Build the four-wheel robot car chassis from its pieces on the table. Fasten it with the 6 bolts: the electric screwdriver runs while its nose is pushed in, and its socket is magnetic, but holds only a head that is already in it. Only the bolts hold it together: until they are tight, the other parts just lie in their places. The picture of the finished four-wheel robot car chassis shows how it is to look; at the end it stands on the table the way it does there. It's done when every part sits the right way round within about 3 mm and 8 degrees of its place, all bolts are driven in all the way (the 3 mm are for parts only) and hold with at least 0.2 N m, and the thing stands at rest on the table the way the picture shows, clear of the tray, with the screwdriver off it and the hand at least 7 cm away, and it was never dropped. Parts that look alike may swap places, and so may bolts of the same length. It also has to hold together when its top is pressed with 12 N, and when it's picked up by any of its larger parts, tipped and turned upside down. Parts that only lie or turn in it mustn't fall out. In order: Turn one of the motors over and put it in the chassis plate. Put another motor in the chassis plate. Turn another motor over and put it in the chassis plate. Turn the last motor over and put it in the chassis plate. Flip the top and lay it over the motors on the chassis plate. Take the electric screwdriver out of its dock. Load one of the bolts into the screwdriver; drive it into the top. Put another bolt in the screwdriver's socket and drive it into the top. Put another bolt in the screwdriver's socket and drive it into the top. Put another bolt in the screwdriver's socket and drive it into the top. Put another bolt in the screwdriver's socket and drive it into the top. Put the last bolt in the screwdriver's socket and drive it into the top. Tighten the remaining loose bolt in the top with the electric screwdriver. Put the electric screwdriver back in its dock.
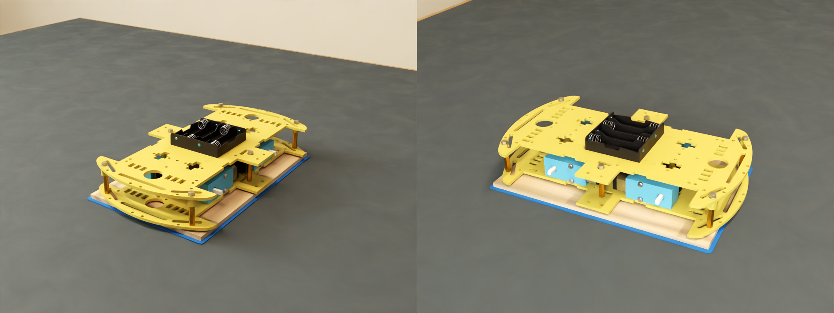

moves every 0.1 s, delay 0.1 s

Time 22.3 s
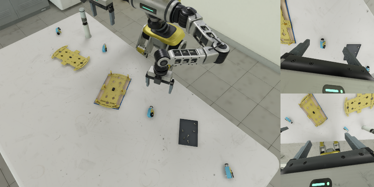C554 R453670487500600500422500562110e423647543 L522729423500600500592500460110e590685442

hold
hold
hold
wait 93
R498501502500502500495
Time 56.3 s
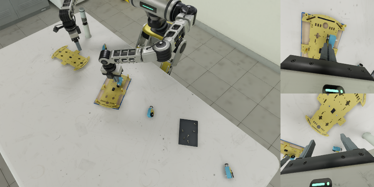C554 R401735517504600501451501587084e402683589 L464754458517598509595486470002e525687447

R497501509499486505500
R499500504
hold
hold
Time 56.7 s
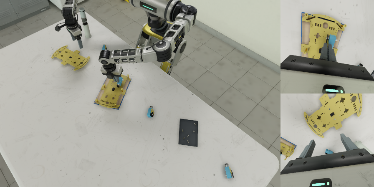C554 R400735520500600500440500580084e402683591 L464754458517598509595486470002e525687447

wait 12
L502500498
L507500495499500500500
L508502494
L505506496
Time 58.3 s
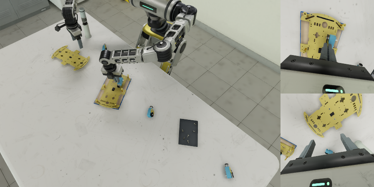C554 R400735520500600500441500581084e402683591 L465755457517598508594486470002e526686447

L501508498
L500506499
L500503501
L499501501
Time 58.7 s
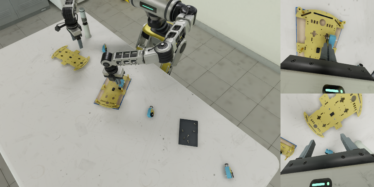C554 R400735520500600500441500581084e402683591 L466757456517598508595486471002e527688446

L498501502
L497501502
L498501500500500502500
L499501498501500505500
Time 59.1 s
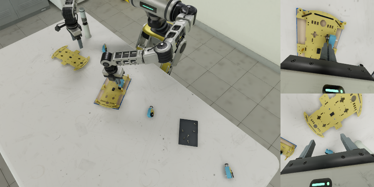C554 R400735520500600500441500581084e402683591 L466757456518598508594485471002e526688447

L500500497501500507500
L500500497501500507500
L500500497499500507500
L501500499496500506500
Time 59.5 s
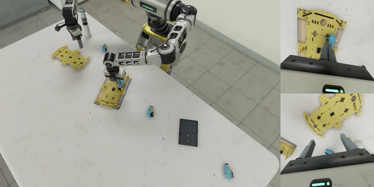C554 R400735520500600500441500581084e402683591 L466758456511599510595493470002e530688444

L500501499494500505500
L500501499493500505500
L500501500494500504500
L500502500496500503500
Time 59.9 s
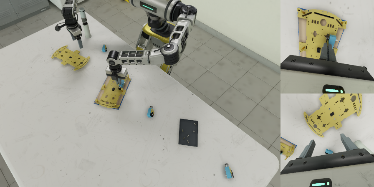C554 R400735520500600500441500581084e402683591 L466758456502600502595499470002e535687442

L500502500
L500501500499499501500
hold
hold
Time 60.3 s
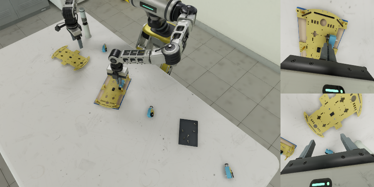C554 R400735520500600500441500581084e402683591 L467758456500600499596500471002e535687442

hold
hold
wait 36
L500501500500500500518
hold
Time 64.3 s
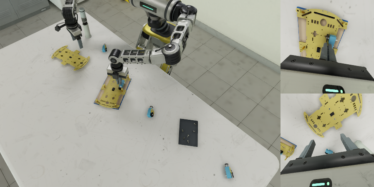C554 R400735520500600500441500581084e402683591 L467758456500600499596500471002e535687442

hold
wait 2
L500499500
hold
L500498499500500500505
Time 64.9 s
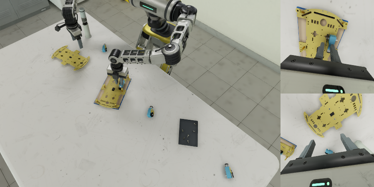C554 R400735520500600500441500581084e402683591 L467758456500600499596500471020e535687442

L500498499
L500495500500500500497
L499491500
L499484500
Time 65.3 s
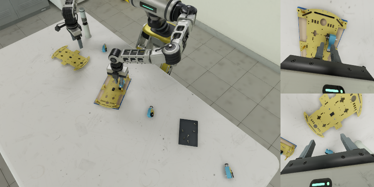C554 R400735520500600500441500581084e402683591 L466756456500600499596500471022e535685442

L499479500
L499477499
L500477499
L501482500
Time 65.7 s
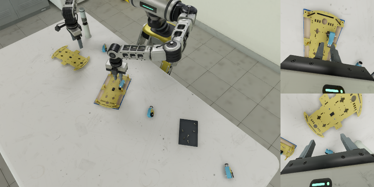C554 R400735520500600500441500581084e402683591 L466747456500600499596500471022e536682442

L501487501
L501494501
L500498500
hold
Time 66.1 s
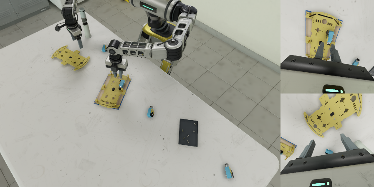C554 R400735520500600500441500581084e402683591 L467743456500600499596500471022e536679442

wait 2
B498500502
R501500496499499500500 L503500498 B491500511
R504500489499497500500 L509500495499498500500 B479500525
R508499481500495500500 L517499492499495500500 B465499539
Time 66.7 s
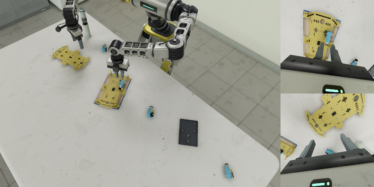C554 R403736517500600500438500579084e403683591 L471743456501600499596499473022e539679443

R511499476500494500500 L522499490500494500500 B454498551
R513499477500495500500 L524499491500495500500 B446497561
R513499479500495500500 L522499493500495500500 B440496569
R512499483500496500500 L518500496500496500500 B437496573
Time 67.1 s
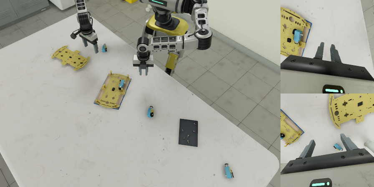C554 R427736506501600501421500562084e410683578 L508743462501600499600499497022e574679459

R509500489499497500500 L512500498500497500500 B436496574
R504501495 L506500499 B438496571
R499500500 L500500500 B443496566
R494500505500501500500 L493500501500501500500 B450497558
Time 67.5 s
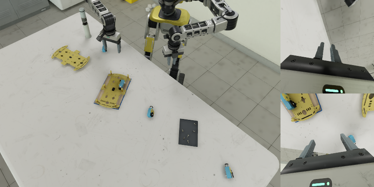C554 R459735505501600500408500540084e425683569 L548743483501600499597500523022e614679496

R488501508500503500500 L486501500500503500500 B459498547
R484501512500504500500 L481500499500504499500 B471499534
R480501514500505500500 L477500498500505499500 B483499520
R477501516500506500500 L475501497501506500500e477497494 B496500509
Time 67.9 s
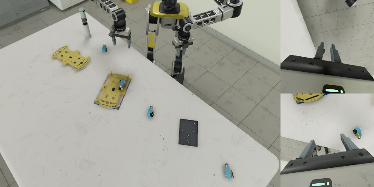C554 R470735514500600500405500532084e432683574 L560742500501600499595499531022e627679523

R481501514500505500500 L479501498501505500500 B509500510
R492501505 L491500499500502500500 B521500521
R506501494501498500500 L507501499500498500500 B531501536
R516500487501496500500 L518501500500496500500 B540502548
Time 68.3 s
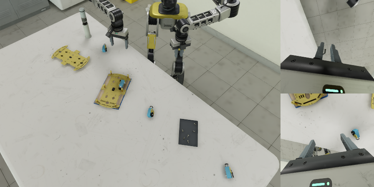C554 R470735505500600499404501530084e430683565 L561742493501600499594499533022e627678520

R520500485501495500500 L521501502500495500500 B549503559
R519501487500495500500 L519501503500495501500 B556503567
R516501490500495500500 L516501503500496501500 B560504572
R513500493 L512500503500497500500 B562505574
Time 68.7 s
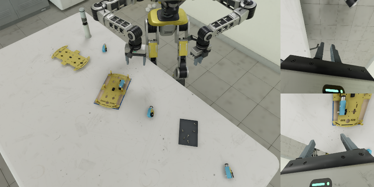C554 R501736463501600500400501503084e448684512 L592743476501600499583500556022e650678517

R509499496500498500500 L507500503500498500500 B563505575
Re504496497 L504500502 B562504574
R500500500 L500500501 B558504569
R495500502499501500500 L496500498 B551503561
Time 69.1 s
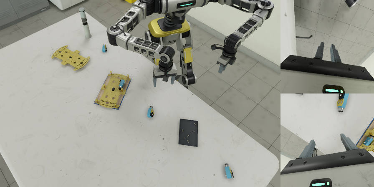C554 R533735432500600501402500482084e468683474 L619743463501600499569500573022e666678516

R490500503499502500500 L492500496501502500500 B543502552
R485499503499504500500 L489499493500504500500 B535501542
R481499503500505500500 L487499491500505499500 B525501529
R477500503500505500500 L485500488500505499500 B513501515
